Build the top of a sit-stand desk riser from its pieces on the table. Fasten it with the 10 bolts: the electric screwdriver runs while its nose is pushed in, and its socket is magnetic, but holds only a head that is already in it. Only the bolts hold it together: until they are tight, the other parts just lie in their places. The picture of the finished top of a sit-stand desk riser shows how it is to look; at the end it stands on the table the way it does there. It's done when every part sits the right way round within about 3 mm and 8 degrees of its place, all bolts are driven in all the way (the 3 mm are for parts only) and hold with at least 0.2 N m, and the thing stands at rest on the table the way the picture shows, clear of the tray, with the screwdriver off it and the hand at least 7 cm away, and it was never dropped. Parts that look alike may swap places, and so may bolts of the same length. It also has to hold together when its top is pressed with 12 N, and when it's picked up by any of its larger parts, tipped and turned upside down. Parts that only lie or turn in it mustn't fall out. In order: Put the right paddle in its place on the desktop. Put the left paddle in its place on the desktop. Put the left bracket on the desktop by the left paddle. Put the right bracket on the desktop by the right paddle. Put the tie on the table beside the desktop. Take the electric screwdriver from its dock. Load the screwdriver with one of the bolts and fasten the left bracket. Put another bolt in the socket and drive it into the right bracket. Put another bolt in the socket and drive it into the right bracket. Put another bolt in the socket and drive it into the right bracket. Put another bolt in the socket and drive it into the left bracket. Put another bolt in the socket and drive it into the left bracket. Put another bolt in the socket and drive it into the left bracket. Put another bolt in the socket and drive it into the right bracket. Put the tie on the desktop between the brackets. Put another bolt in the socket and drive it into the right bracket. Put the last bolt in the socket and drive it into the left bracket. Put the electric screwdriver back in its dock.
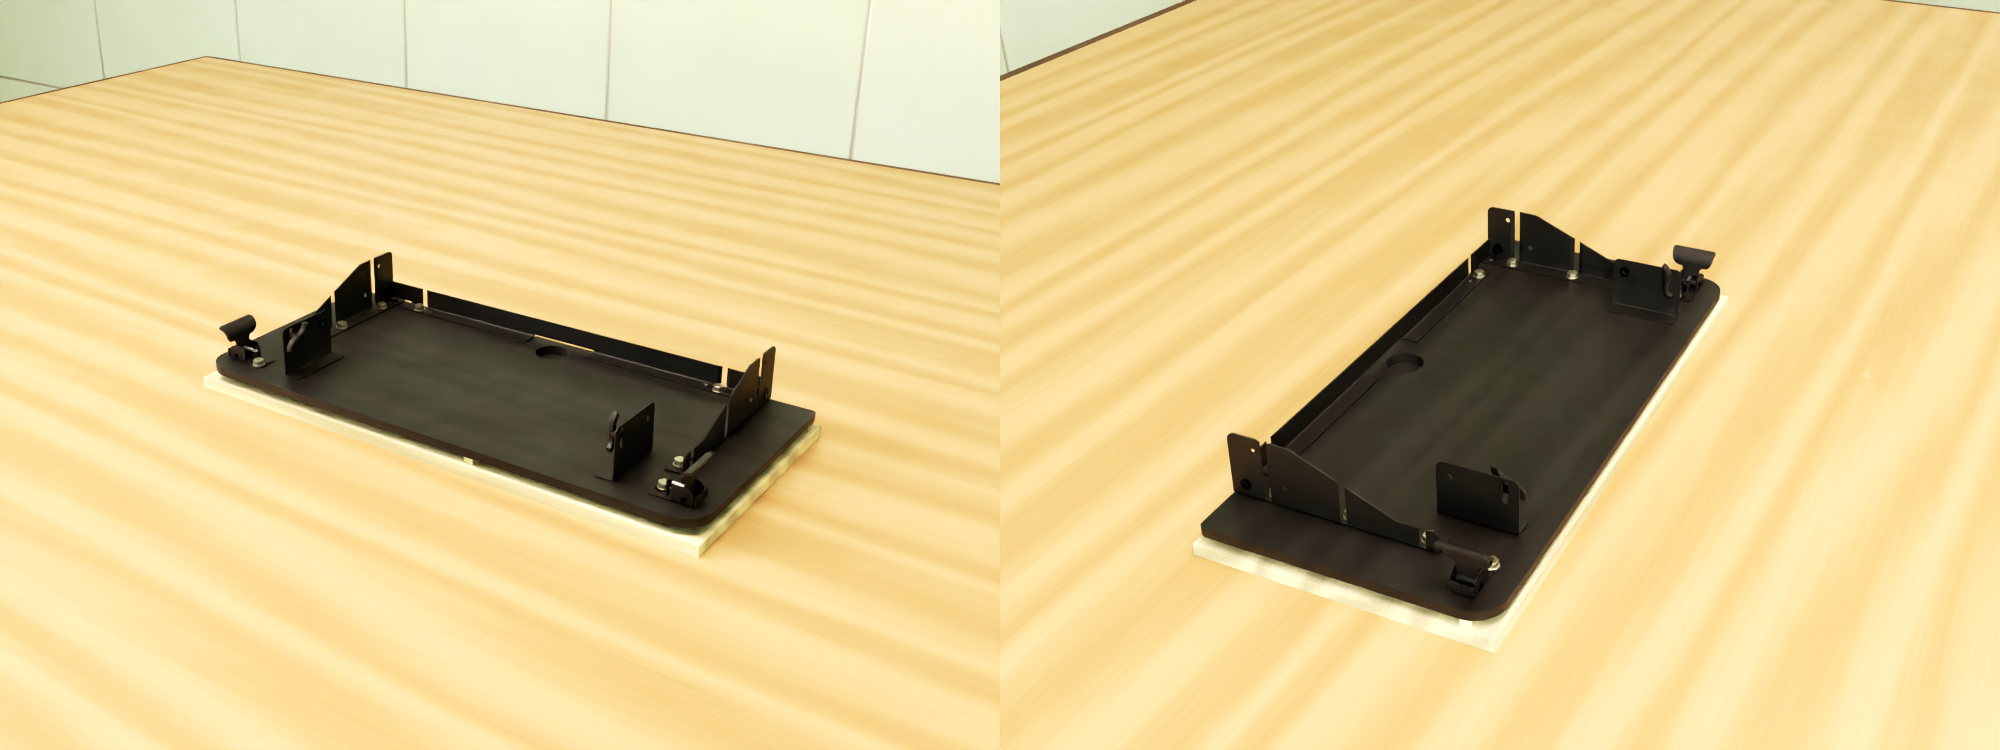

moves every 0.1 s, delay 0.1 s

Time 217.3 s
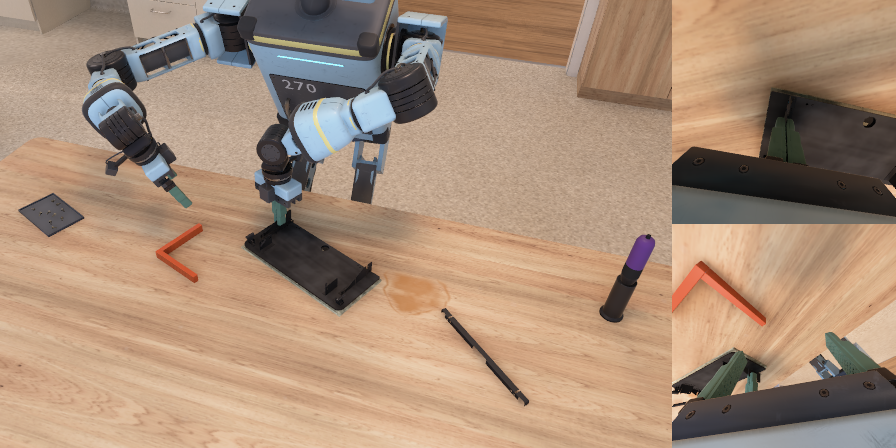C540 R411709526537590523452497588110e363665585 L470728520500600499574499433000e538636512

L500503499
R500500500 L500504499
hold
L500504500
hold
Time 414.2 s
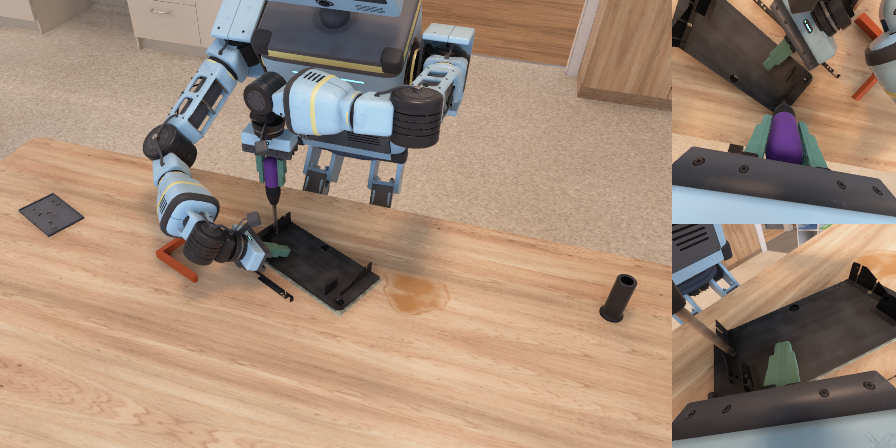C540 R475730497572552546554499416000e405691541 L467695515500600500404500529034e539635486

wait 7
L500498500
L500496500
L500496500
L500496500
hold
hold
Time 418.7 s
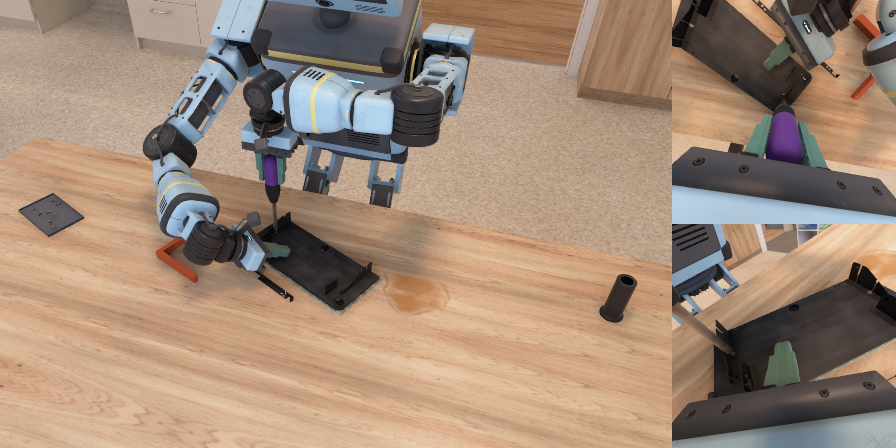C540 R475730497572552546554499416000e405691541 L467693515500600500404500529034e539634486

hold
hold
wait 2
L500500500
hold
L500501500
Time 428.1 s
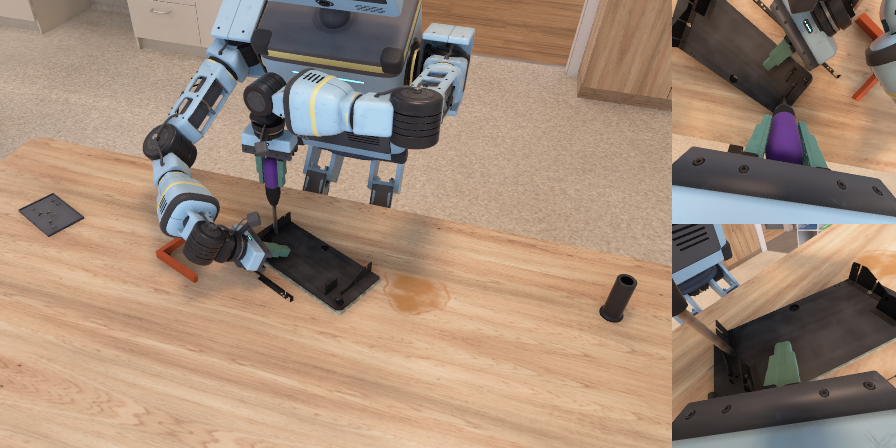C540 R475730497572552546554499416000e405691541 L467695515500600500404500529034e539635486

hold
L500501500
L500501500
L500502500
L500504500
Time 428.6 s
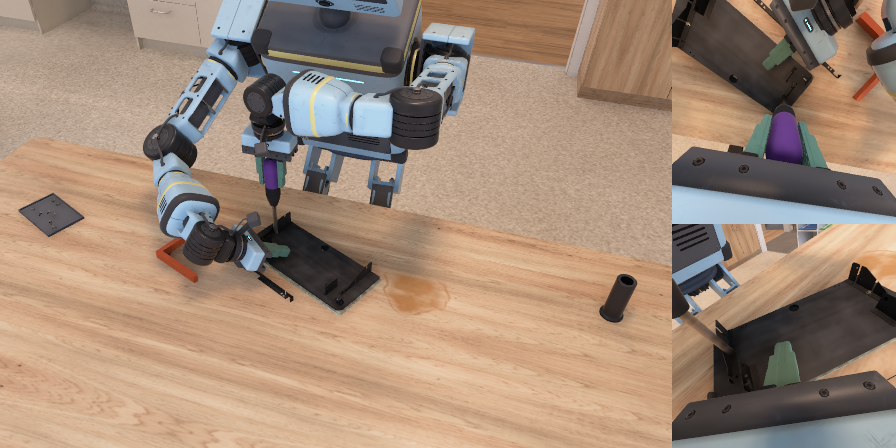C540 R475730496572552546554499416000e405691541 L467696515500600500404500529034e538635486

L500505500
hold
hold
L500504500
L500504499
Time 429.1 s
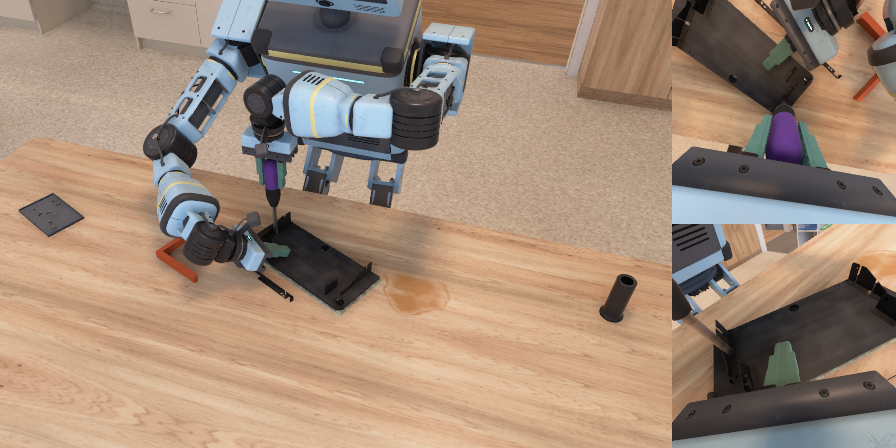C540 R475730496572552546554499416000e405691541 L467696515500600500404500529034e538636486

hold
hold
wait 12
L500501500
L500499499
L500498499
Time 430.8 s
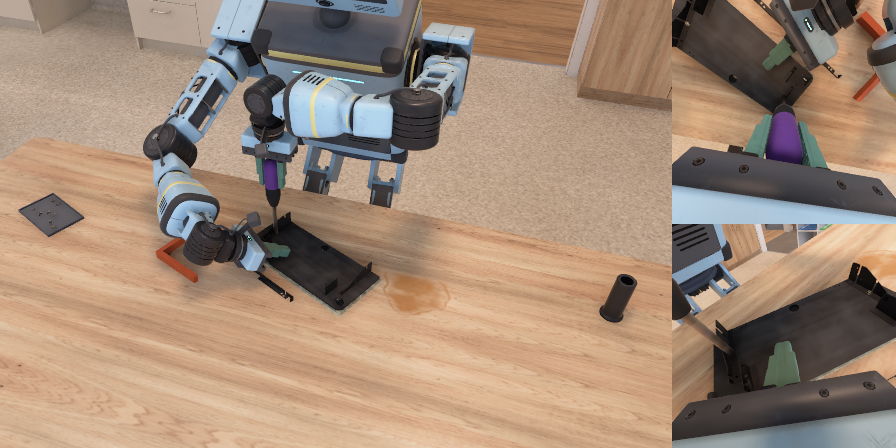C540 R475730497572552546554499416000e405691541 L467696515500600500404500529034e538636486

hold
hold
hold
hold
hold
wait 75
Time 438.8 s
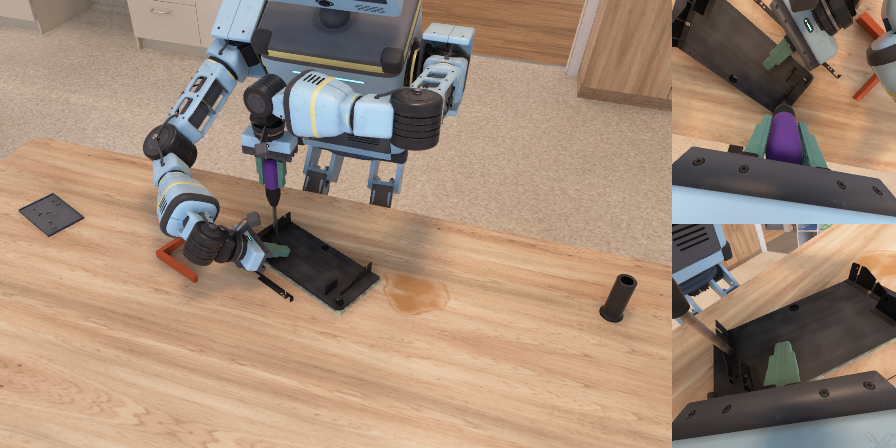C540 R475730496572552546554499416000e405691541 L467696515500600500404500529034e539636486

hold
hold
hold
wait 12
R500503500 L500498500
L500496500
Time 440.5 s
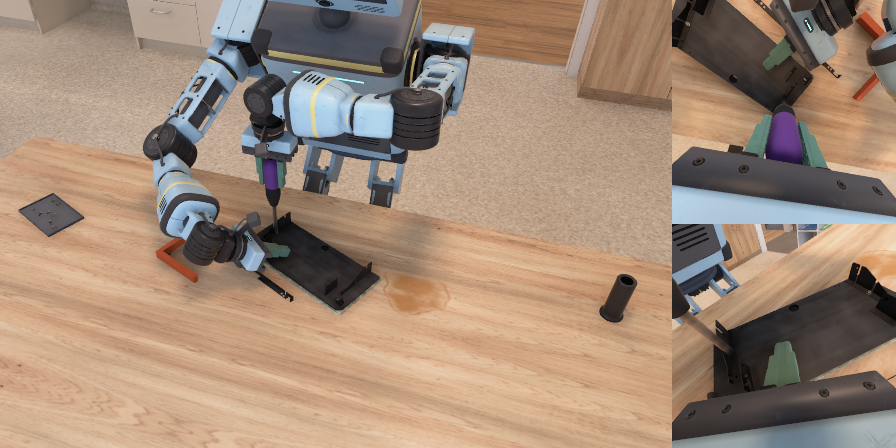C540 R475730496572552546554499416000e405691541 L467696515500600500404500529034e539636486

R500504501 L500492499
L501489499
L501485500
L501480499
L501480498
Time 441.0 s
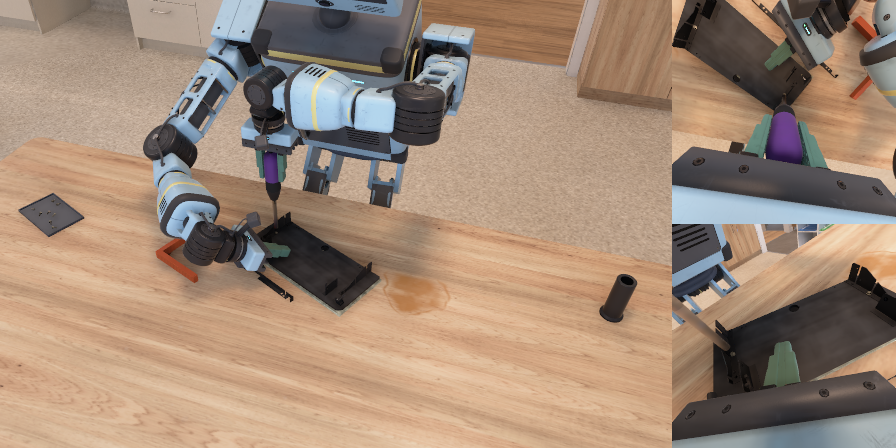C540 R475730496573551546554499416000e405691541 L468690515500600500404500529034e539633486

L501485499
L500492499
R500503500 L499497499
R500499500
R499493501 L500499500
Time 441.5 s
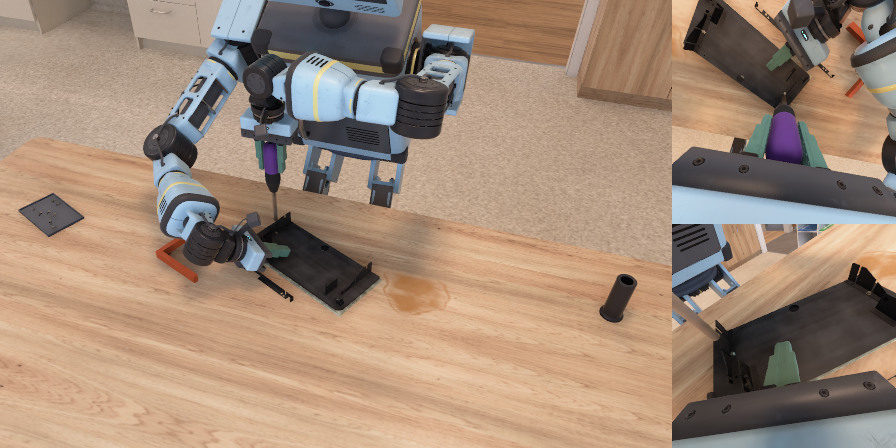C540 R475730496572551546554499416000e405691541 L468685515500600500404500529034e540630487

R495481502503503504500
R488471503507507507500
R480465505511511511500
R473464506515514515500
R470468506518517518500
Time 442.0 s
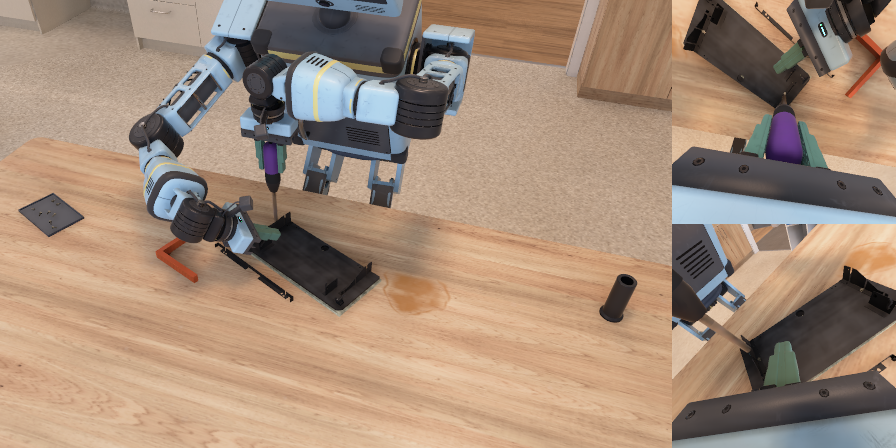C540 R469716498571556544542517411000e397685543 L468685515500600500404500529034e540630487

R469473506518518518500 L500499499
R469478506518519517500 L499498493501500501500
R468481506518520518500 L499496486501500503500
R468484507517520518500 L499494476502500505500e516501495
R468486508516520517500 L498492468503500507500
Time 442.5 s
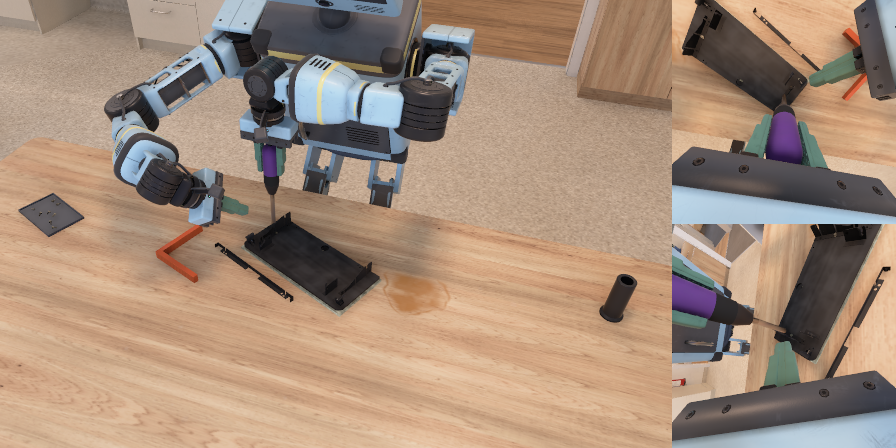C540 R451703502565565540497554416000e384672549 L468684510497600501405497530034e542631486

R469487507516521516500 L498491463504499508500
R470488506516522516514 L498491462504500507500
R469487506515522516506 L498489462504500507500
R468489507515523516500 L498492463503500507500
R469491506515523516500 L498493471502500506500
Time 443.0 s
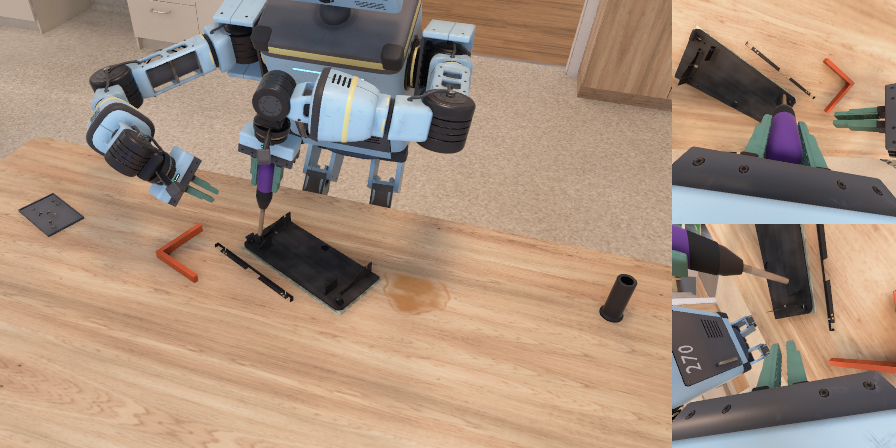C540 R434696506558573535448567447003e375661557 L467679490483598509406481528034e551635483

R469491506514523516505 L499494481502500504500
R469493507513524515500 L499496489
R469494507513525515500 L500497494500500501500
R469495507513525515500 L500498498500500501500
R469497507512525514500 L500499498
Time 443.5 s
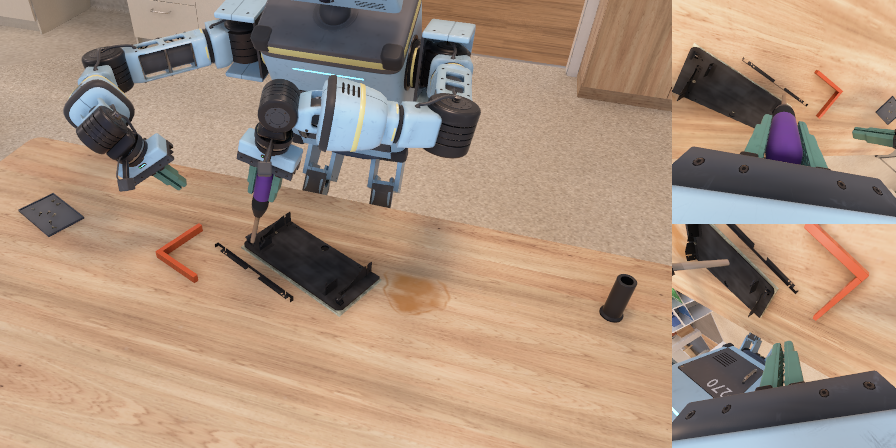C540 R417692509551581530416554496004e369654566 L466677482478597511407475528034e554637482

R469498507512525513500
R468498507511526513500
R468498507510526514500
R467499508510527513504
R468500508510527512500
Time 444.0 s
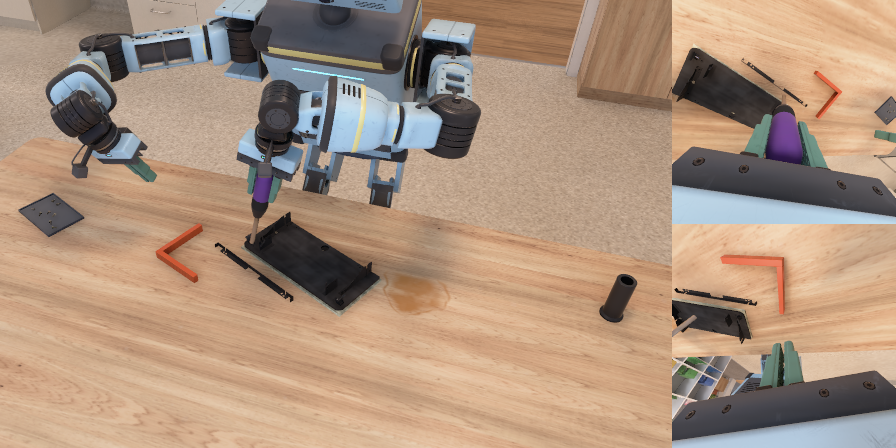C540 R399690513542587524417527548004e366649575 L466678481478597511407475528034e554637482

R469502507509527512500e496492514
R469503507508528512500
R469503508508528512500
R469504508508528511500
R469505507507529511503
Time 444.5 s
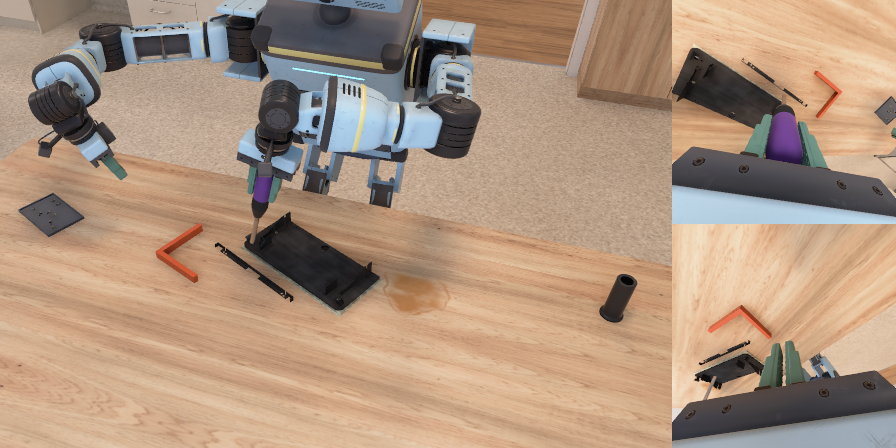C540 R382692517534592519451500587006e363646583 L466678481478597511407475528034e554637482

R469507506506529511500
R468507506506529510500
R467508507505529509500
R467510508505530509500
R468511507504530509500 L500498500
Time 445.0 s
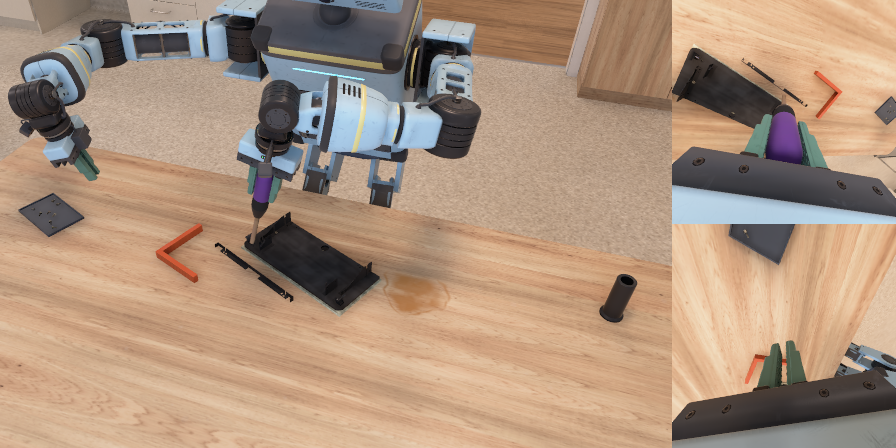C540 R364696520525596513507485599008e362646589 L466678481478597511407475528034e554637482

R468511507503530509500
R469513507503530508500 L500499500501500501500
R469514507503530508500
R468515505502530508500 L500499500500500500500
R468515505501530507500
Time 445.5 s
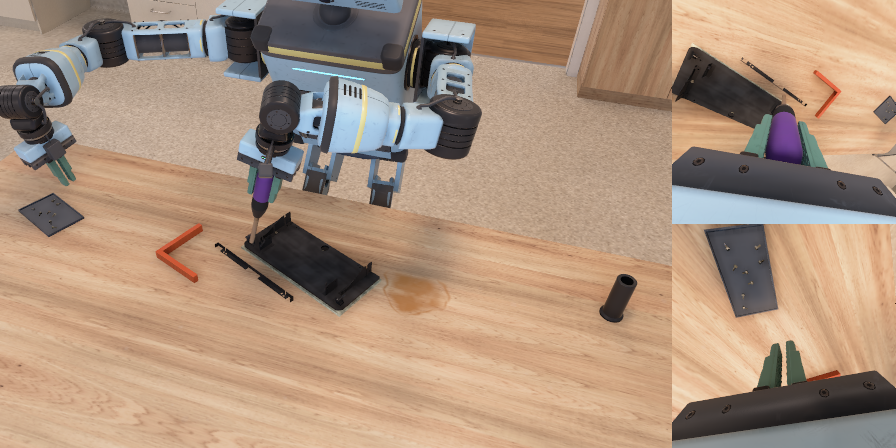C540 R346703524516598508562484576008e362648593 L466677481477597512407474528034e554637482

R468518507500530506500
R468520507500531506500
R468522507500531506500
R469525506499530506500e500503499
R470532506498529505500 Le501498500
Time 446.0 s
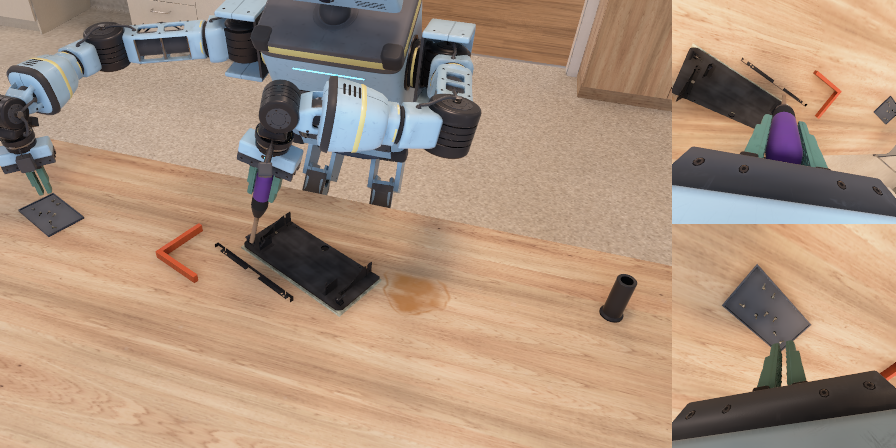C540 R328714527508600501596492528008e362650593 L466677481477597512407475528034e554637482

R471534505498527505500
R477529504498521504500
R486520503498514502500
R494511502499507501500
hold
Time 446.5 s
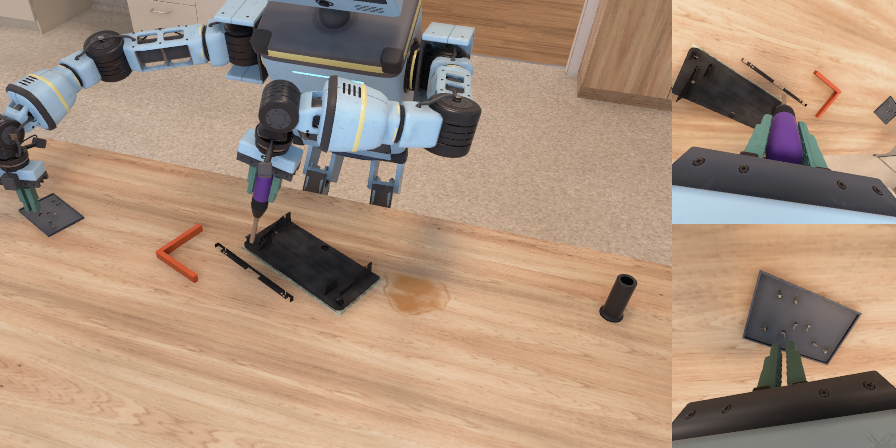C540 R316729529501600497599498488008e362655590 L466677481477597512407475528034e554636482

hold
hold
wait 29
R502503500500496500500
R504506500500491500500
R504508500500491500500
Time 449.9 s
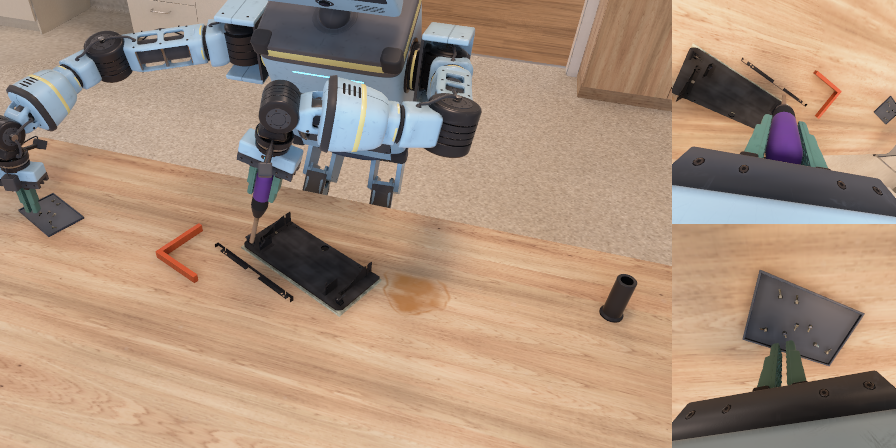C540 R317730529501600497600499490008e362656590 L466677481477597512407475528034e554636482

R503509500500494500500
R502508500
R500506501
R500504501
R500502500
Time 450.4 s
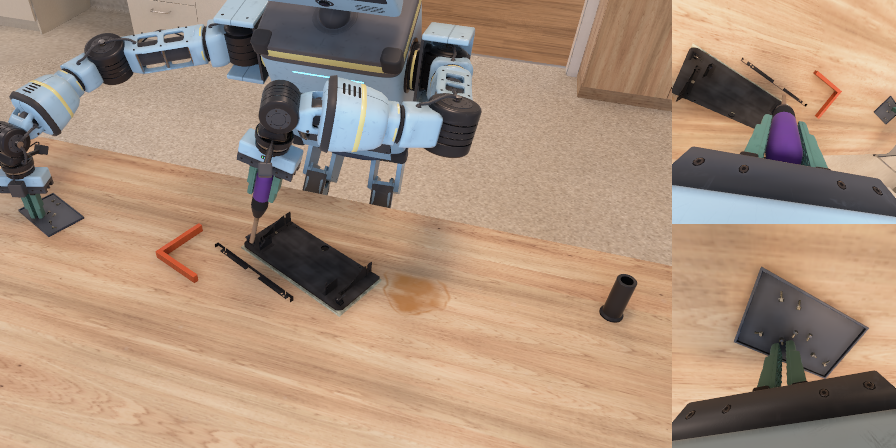C540 R318734529501600497600499500008e362657590 L466677481477597512407475528034e554636482

R500501500
R500501500
hold
R500502501500500500503
R500502501500500500503
R500502501500500500503
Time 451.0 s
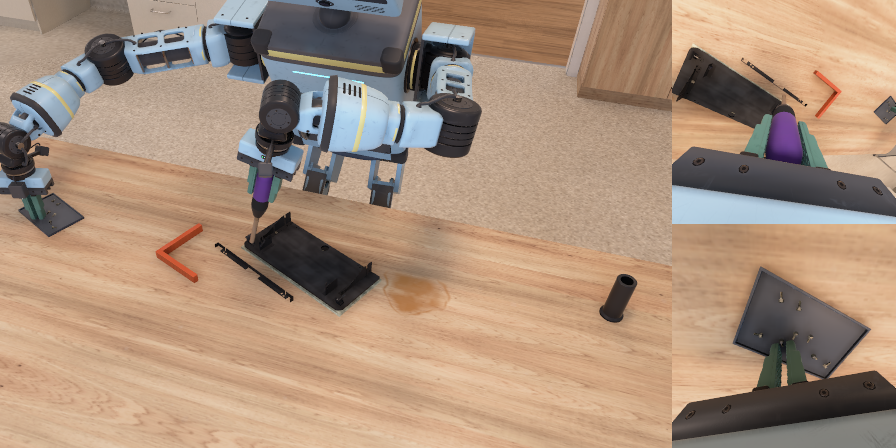C540 R318735529501600497600499500011e362657590 L466677481477597512407475528034e554636482

R499502500500500500489
L500499500
hold
hold
hold
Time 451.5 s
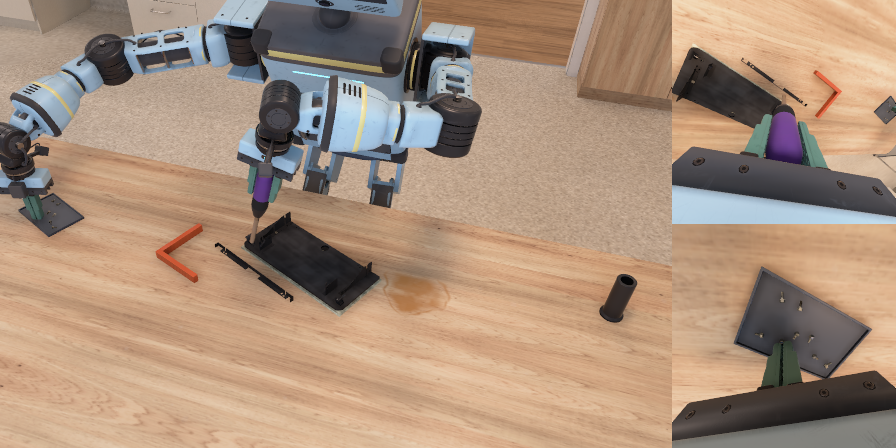C540 R318735529501600497600499500002e362657590 L466677481477597512407475528034e554636482

hold
hold
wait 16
R503496499500498500500
R507490498499495499500 L500500500
R516487495498487498500
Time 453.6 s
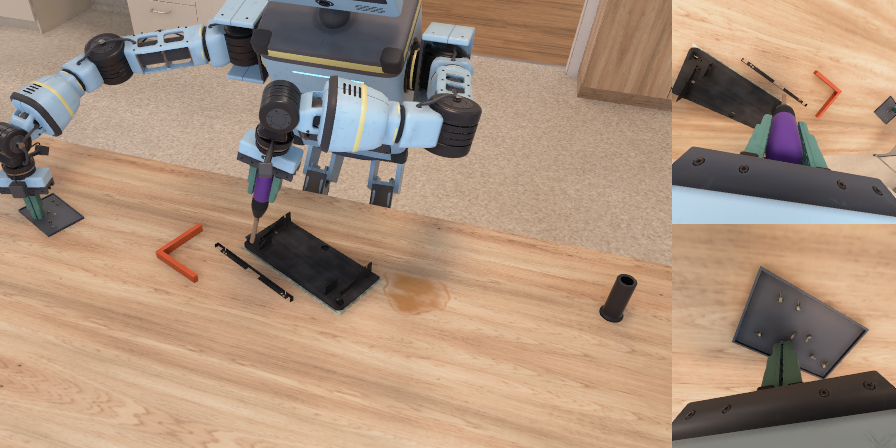C540 R319734529501600497600499502002e362657590 L466677481477597512407475528034e554636482

R527490492497477496500
R533493489496472495500
R536495488495470495500e499495507
R536496488494469496500
R536497488493469496500
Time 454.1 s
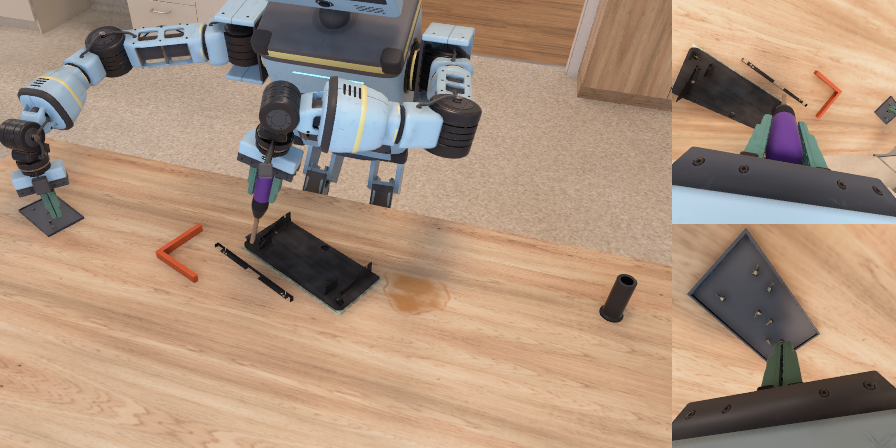C540 R335729524510599492588495547002e362655595 L466678481477597512407475528034e554637482

R536497489492470496500
R534496490492470497500
R534495490491470498500
R535496489490470498500
R535496489489471498500
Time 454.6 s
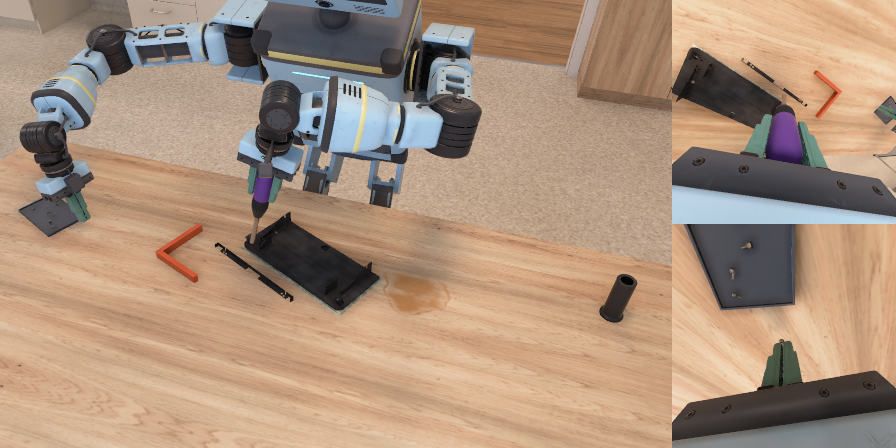C540 R354727518522597486547503588002e361654598 L466678481477597512407475528034e554637482

R535496488489471498500
R534497489488471498500
R534496490487471499500e500499498
R535495490486471500500
R535495489486472500500
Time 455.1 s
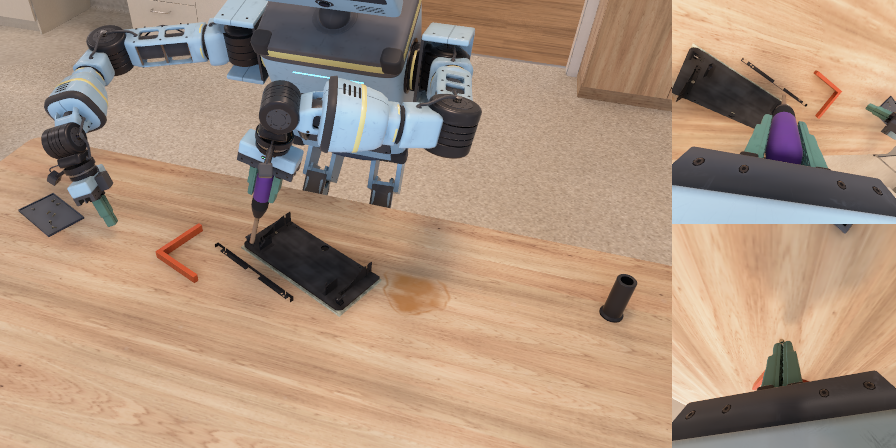C540 R374724512534592479493524597002e361655598 L466678481477597512407475528034e554637482

R535497490486472500500
R534496489484473500500
R535497489484473501500
R535496490483473501500
R535496490482474502500
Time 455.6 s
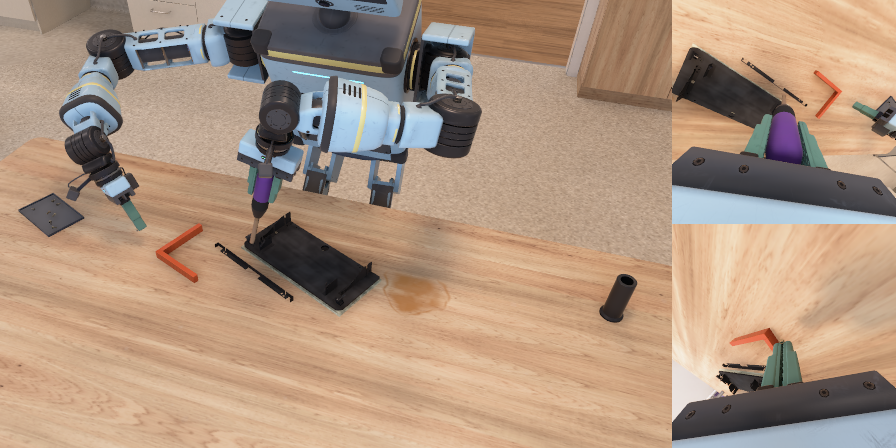C540 R393722506545586474446549569002e362657595 L466678481477597512407475528034e554637482

R534496489482475502500
R535496489481475502500e501503489
R536496490480475502500
R536496490480476503500
R535496489480477503500 L500498500
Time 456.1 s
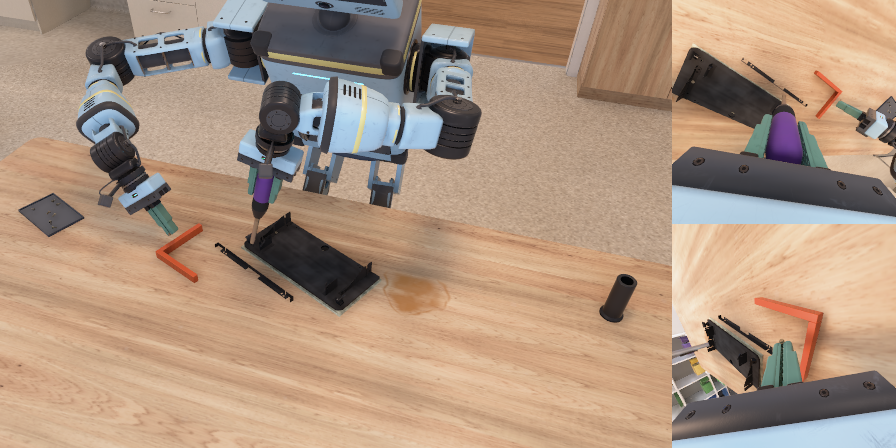C540 R413720501555577469423562515002e362659591 L466678481477597512407475528034e554637482

R535497489479477503500
R535498490478477503500
R535498490477478504500
R534497490477479504500
R535497490477479504500
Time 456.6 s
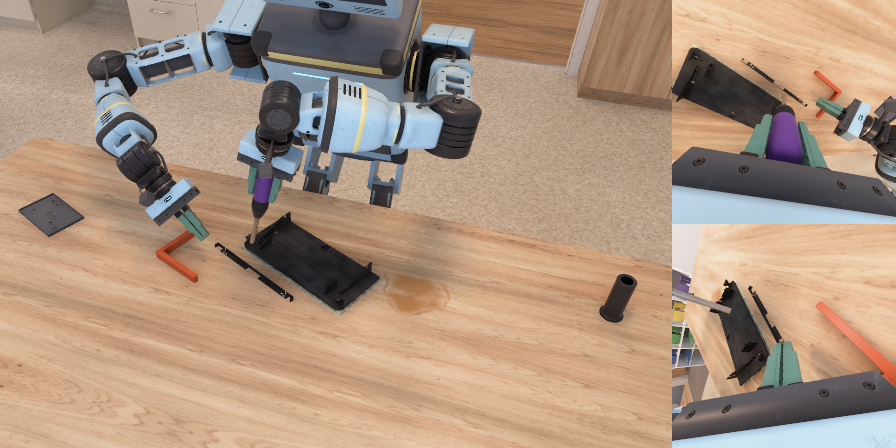C540 R432719495565568465425550457002e365665584 L466678481477597512407475528034e554637482

R535498490476480504500
R534498490475481505500
R533498491476482505500e509511485
R528499492480485504500
R520500494485490503500
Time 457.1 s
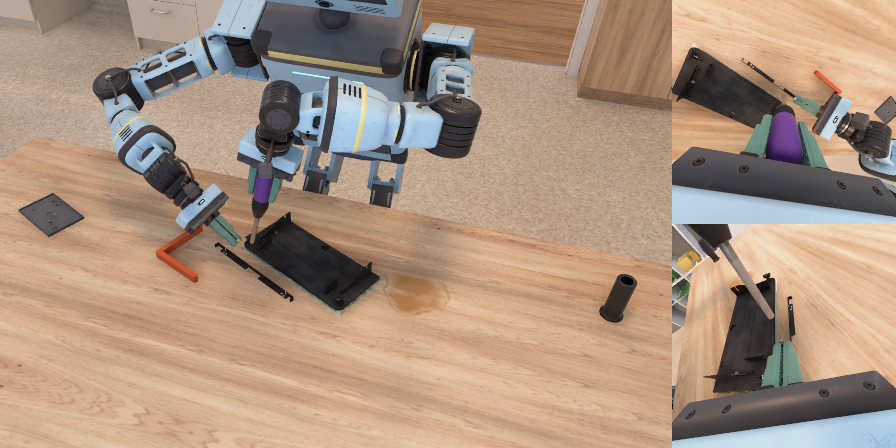C540 R451718490573557462445515417002e369672575 L466677481477597512407475528034e554637482

R513501497490494502500
R507499498494496501500
R504500499497498500500
R502500499499499500500
R501500499499499500500
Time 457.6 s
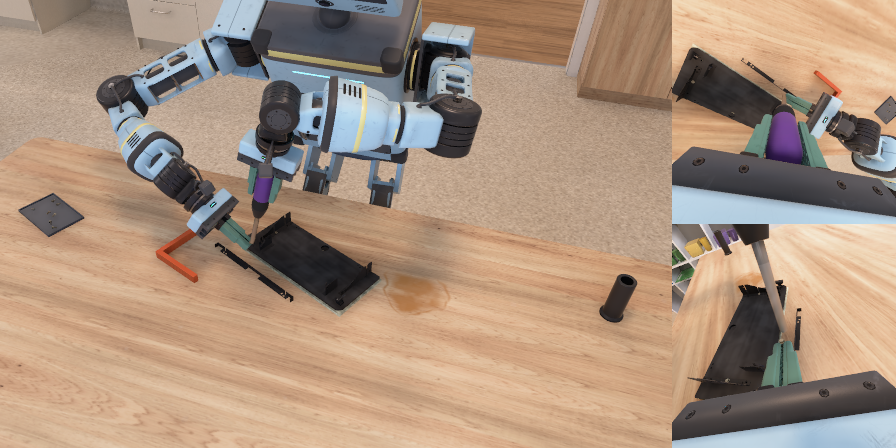C540 R456718488575553461453501412002e371676572 L466678481477597512407475528034e554637482

hold
R501500500
hold
R500500500499500501500
R500500500
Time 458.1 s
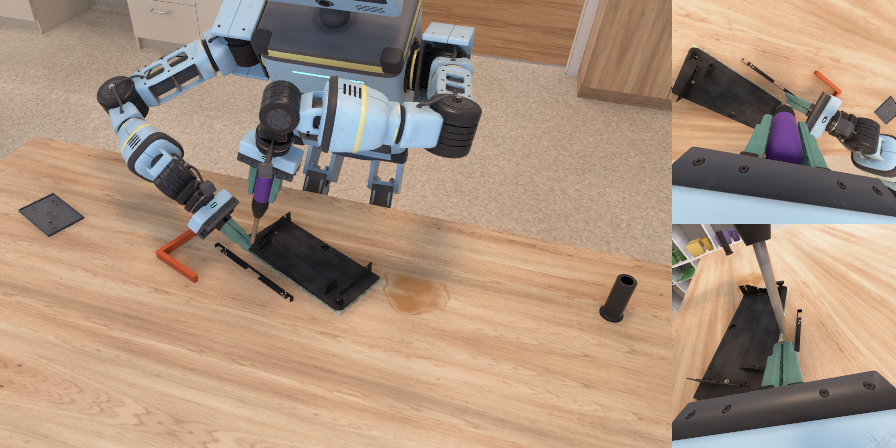C540 R456718488575553461454500411002e372676572 L466678481477597512407475528034e554636482

R500500500500500500500
hold
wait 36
L500499501
L500500505
L499502507
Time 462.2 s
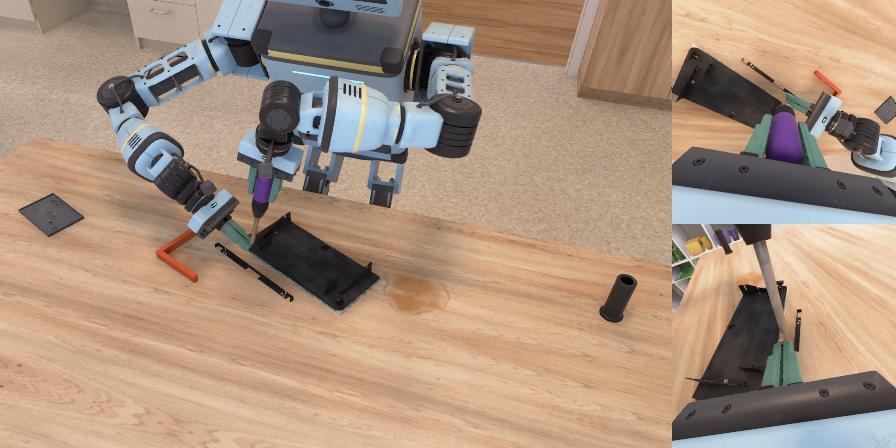C540 R456718488575553461454500411002e372676572 L466678481477597512407475528034e554637482

R500499500 L499502505
L499502502
L500502500
L500501500
L500500500
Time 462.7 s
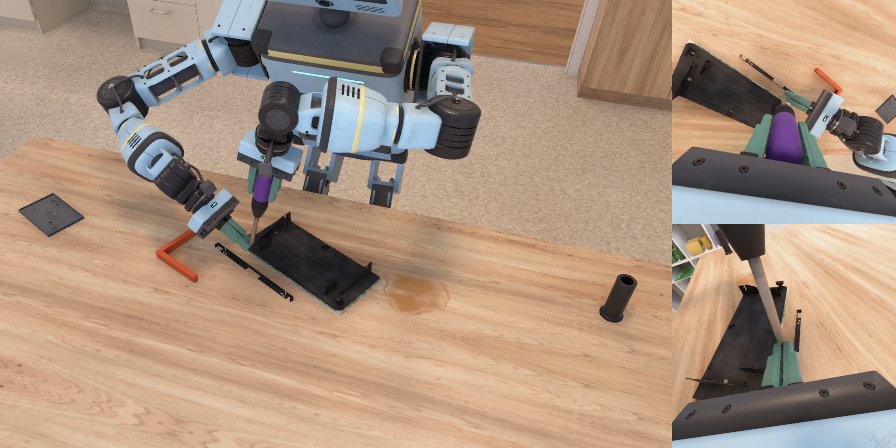C540 R456718488575553461454500411002e372676572 L466679483477597512407475528034e554637482

L500500500
L500500500
L500501500
L499501500
L499502500
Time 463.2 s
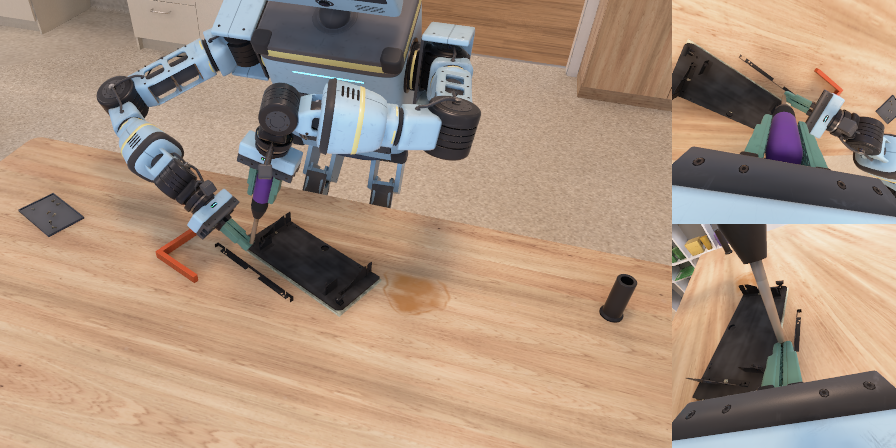C540 R456718488575553461454500411002e372676572 L465680483477597512407474528034e554638482

L499502500
L500503500
L500504500
L500504500
L499505501
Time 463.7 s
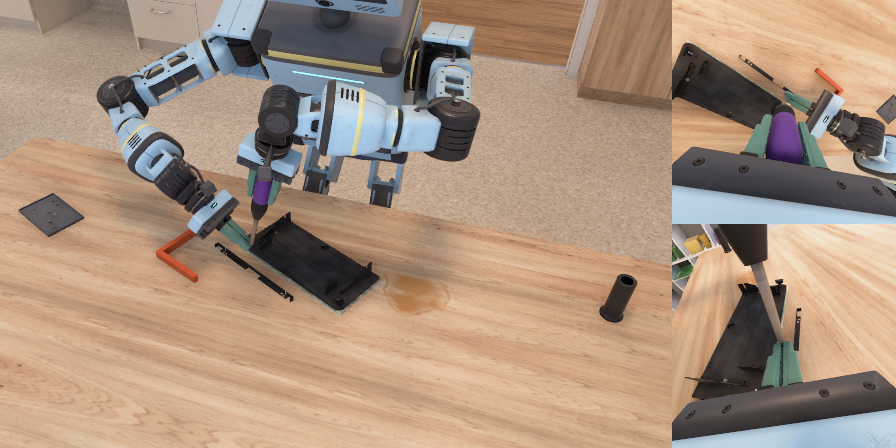C540 R456719488575554461454500411002e372676571 L465681483477597512407474528034e554638482

hold
R501497500498500497500 L499504501
R501497500497500494500 L499503500
R501498500496500492500
R501498500495500491500
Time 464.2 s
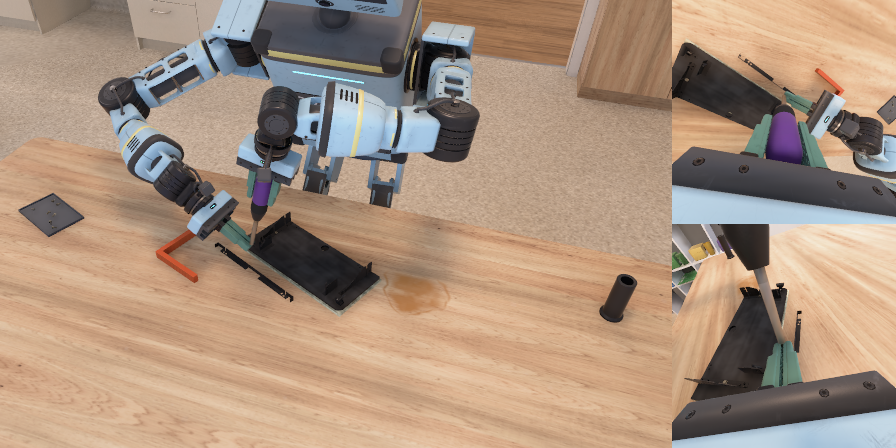C540 R456719488577549460454500411002e372678573 L465681483477597512407475528034e554638482

R501498500495500490500
R502498499495499490500 L499503501
R502498499494499490500
R502499500495500491500
R502499499496500492500
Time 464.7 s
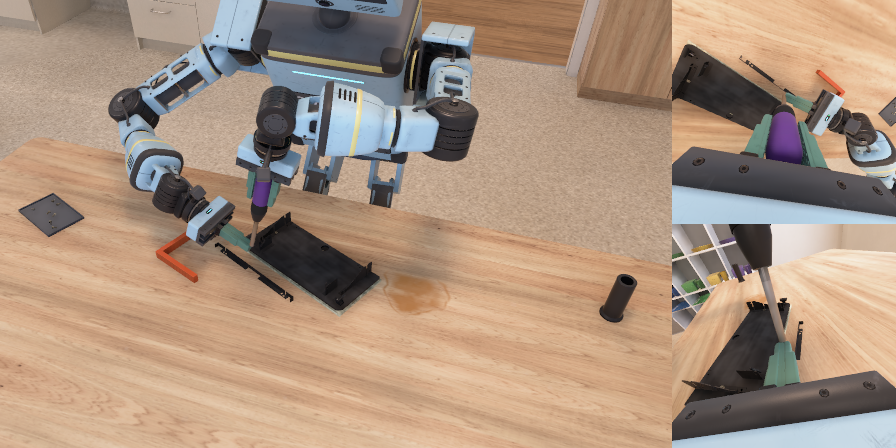C540 R456719487584532456454500411000e374687578 L465682483478597511407476528034e553638482

R500499500501500503500 L500499500500500500500
hold
hold
R501501501
hold
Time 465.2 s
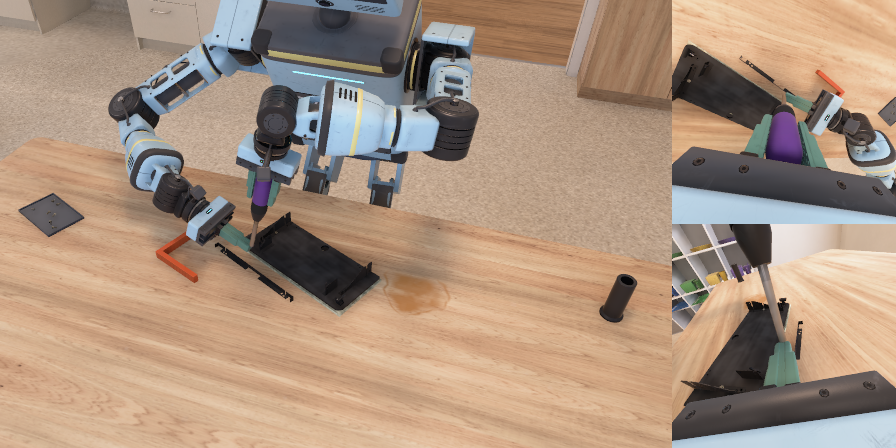C540 R456719487583533456454499411000e374687578 L465681483478597511407476528034e553638482

hold
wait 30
R500499500500500499514
R500499500500500499512 L500499500
L501498500
hold
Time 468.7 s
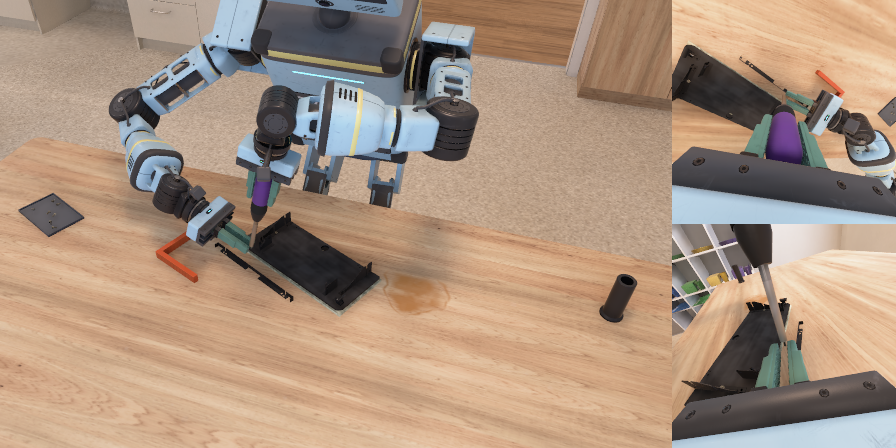C540 R456719487584533456454500411012e374688579 L465681483478597511407476528034e553638482

hold
hold
R497499502
R491497506
R481495509 L500496501
R472492511 L501490501
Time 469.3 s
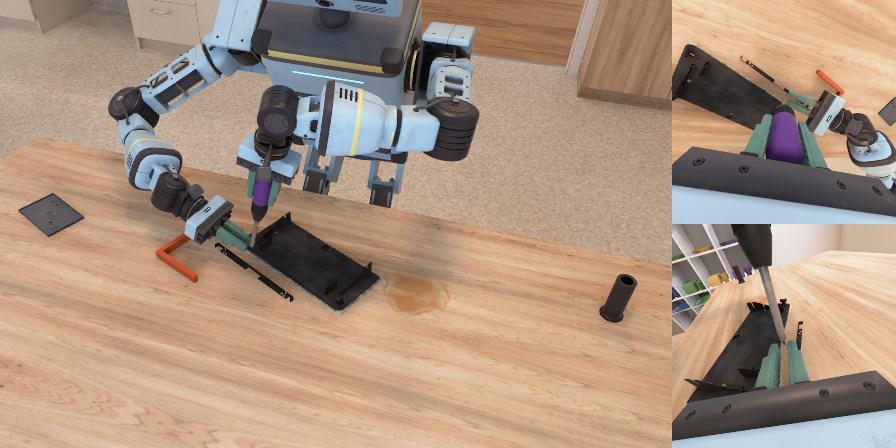C540 R454718488584533456454500411012e374687580 L465681483478597511407476528034e554638482

R466489513500499501500 L501485506499500498500
R463487514500497501500 L498485519497500495500
R477485512500492503503 L494489531496500492500
R509485507501482507500 L493499537496500491500
R534488502501474510496 L494510537496500491500
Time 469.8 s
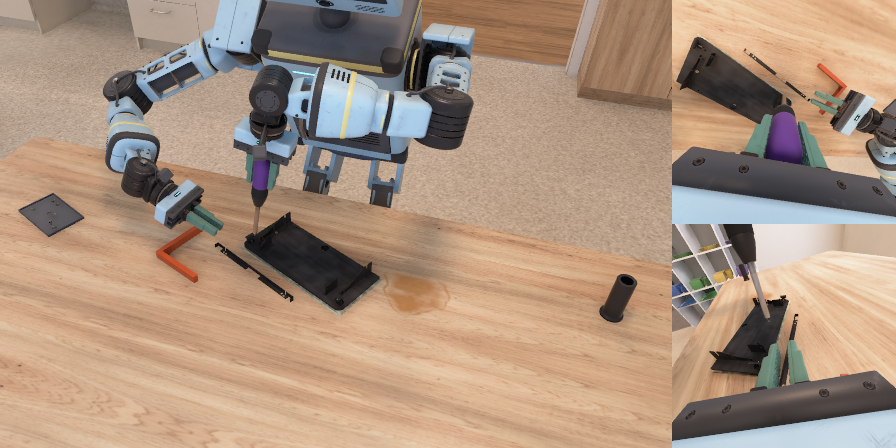C540 R438711495585535461459498409012e368681589 L464675491485599507406484529034e549632484

R542496500501471510500 L495520534496500491500
R542505500501470509488e524502442 L496524528496500493500
R540512501501469507500 L497525519498501496500
R538517501501470505500 L499521509499500498500
R538523501501471504500 L501516503
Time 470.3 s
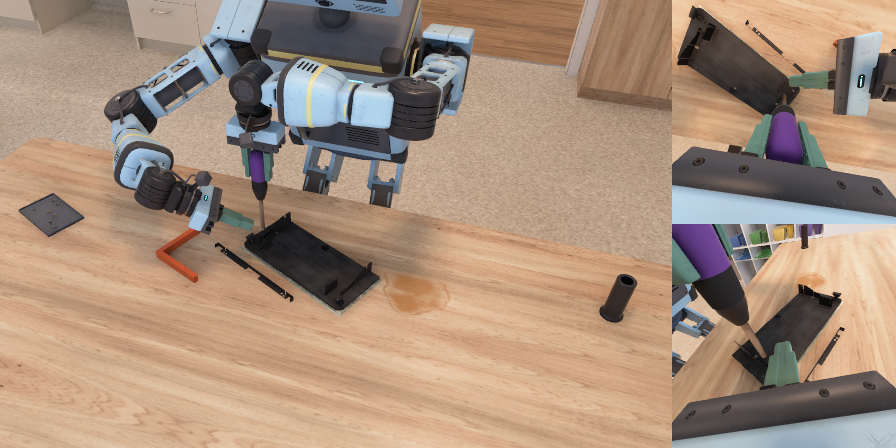C540 R459711496587549509512497401000e380682561 L461686507499600500404499530034e536632488

R534528501501473503500 L500512502
R526530501501479502500 L500507501
R517528501501487501500 L499503501
R507521501500494501500 L499501500
R502513501 L500501500
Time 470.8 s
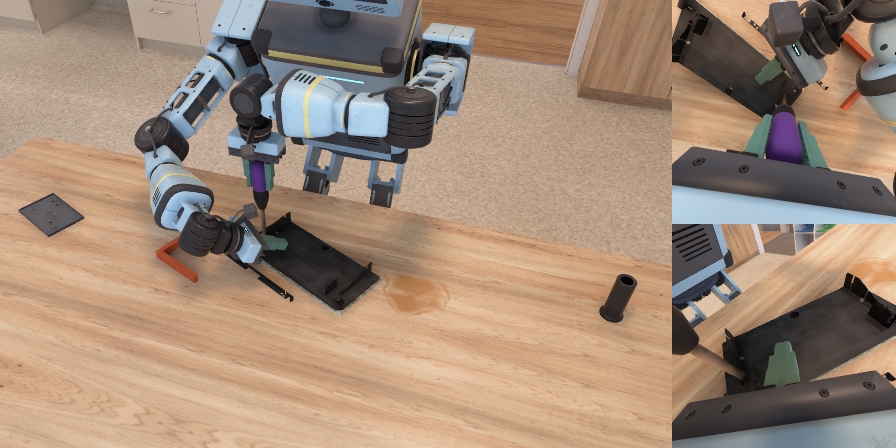C540 R475726496572552546553500415000e402686540 L461692508500600500404500529034e535635487

R500505500
hold
hold
R500500500 L500500500
hold
